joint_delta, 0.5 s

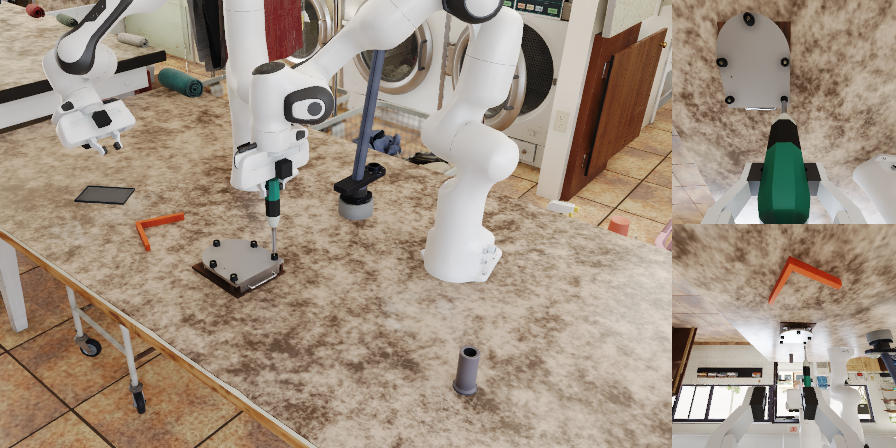R joints -34 0 8 137 42 72 40, 480 -439 229, 0 71 -70, -100 0 0, 30. L joints 15 -11 31 145 9 44 -55, 370 41 233, 0 -1 -100, -100 7 0, 33. Camera 1308 1005 924, -67 -55 -51, -64 77 2

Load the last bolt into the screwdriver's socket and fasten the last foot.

L500500500500500499499467
